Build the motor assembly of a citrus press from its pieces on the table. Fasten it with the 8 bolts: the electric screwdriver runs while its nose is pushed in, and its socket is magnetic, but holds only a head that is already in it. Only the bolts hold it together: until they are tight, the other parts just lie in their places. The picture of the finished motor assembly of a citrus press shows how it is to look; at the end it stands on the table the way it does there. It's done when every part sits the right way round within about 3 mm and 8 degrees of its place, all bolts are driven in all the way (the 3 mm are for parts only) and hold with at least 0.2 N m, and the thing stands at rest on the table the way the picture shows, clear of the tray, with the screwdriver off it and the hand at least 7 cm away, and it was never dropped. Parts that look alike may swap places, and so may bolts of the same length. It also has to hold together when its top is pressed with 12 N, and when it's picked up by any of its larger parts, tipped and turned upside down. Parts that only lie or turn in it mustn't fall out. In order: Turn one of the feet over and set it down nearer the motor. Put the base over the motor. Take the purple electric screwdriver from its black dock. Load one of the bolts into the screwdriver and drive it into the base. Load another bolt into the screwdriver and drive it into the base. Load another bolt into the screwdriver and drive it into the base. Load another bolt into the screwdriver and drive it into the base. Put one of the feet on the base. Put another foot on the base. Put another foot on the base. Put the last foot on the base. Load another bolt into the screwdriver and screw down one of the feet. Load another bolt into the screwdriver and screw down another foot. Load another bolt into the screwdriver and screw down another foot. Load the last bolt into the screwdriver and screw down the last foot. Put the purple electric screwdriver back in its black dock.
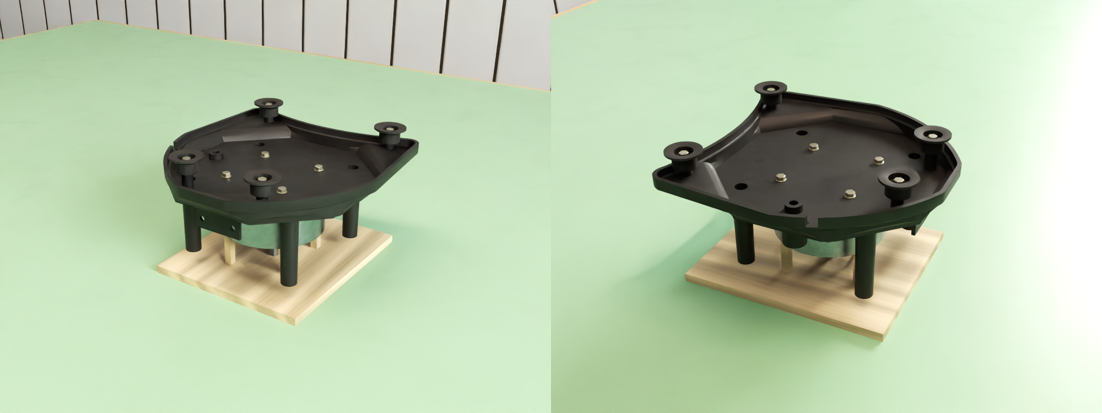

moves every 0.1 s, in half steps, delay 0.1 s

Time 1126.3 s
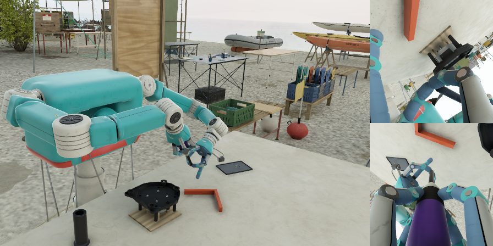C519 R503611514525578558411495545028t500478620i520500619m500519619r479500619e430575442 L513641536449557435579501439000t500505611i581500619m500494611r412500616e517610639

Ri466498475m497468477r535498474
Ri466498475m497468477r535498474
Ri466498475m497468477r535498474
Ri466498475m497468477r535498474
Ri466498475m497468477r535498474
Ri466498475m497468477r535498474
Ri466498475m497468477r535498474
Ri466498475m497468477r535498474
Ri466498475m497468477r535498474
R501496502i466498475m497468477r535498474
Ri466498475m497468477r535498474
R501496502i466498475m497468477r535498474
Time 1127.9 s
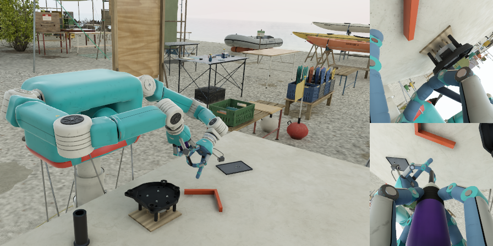C519 R504611515525577558411495545028t500478620i520500619m500519619r479500619e431575443 L513641536449557435579501439000t500505611i581500619m500494611r412500616e517610639

R495498504497500497500i466498475m497468477r535498474
R492496507496500495500i466498475m497468477r535498474
R492494507496502495500i466498474m497468476r535498474
R492496507496502495500i466498474m497468476r535498474
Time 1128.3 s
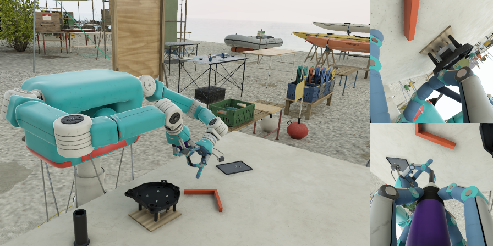C519 R503612515527578557411498545028t500478620i520500619m500519619r479500619e430575442 L513641536449557435579501439000t500505611i581500619m500494611r412500616e517610640

Ri466498474m497468476r535498474
R496494501i466498475m497468477r535498474
R500490494503500501500i466498475m497468477r535498475
R500482487504500505500i466498474m497468476r535498474
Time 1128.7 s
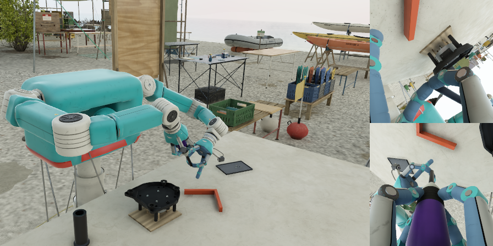C519 R502611516529578556411500546028t500478620i520500619m500519619r479500620e430574441 L513640536449557435579500439000t500505611i581500619m500494611r412500615e517610639

R502468480506506513500i466498475m497468477r535498474
R502456479509512514500i466498475m497468477r535498474
R500462481506514513500i466498475m497468477r535498474 L499498503
R498474488503510510500i466498475m497468477r535498474
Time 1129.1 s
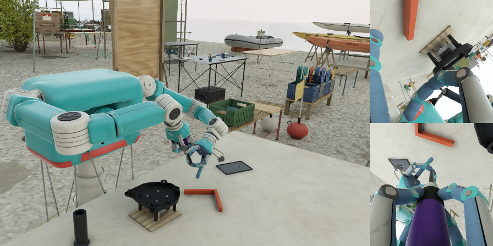C519 R503605511525578558415489552028t500478620i520500619m500519619r479500620e429571441 L513641536449557435579500439000t500504610i581500619m500495610r412500615e517610639

R499484496i466498475m497468477r535498474
R498492501500502500500i466498475m497468477r535498474
Ri466498475m497468477r535498474
Ri466498475m497468477r535498474
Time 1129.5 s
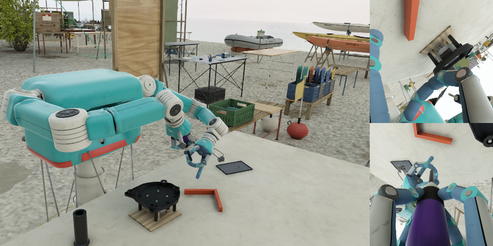C519 R503604511525578557417487554028t500478620i520500619m500519619r479500620e429571441 L513641536449557435579501439000t500504610i581500619m500495610r412500615e517610640

Ri466498475m497468477r535498474
Ri466498475m497468477r535498474
R498494501i466498475m497468477r535498474
Ri466498475m497468477r535498474
Ri466498475m497468477r535498474
Ri466498475m497468477r535498474
Ri466498475m497468477r535498474
Ri466498475m497468477r535498474
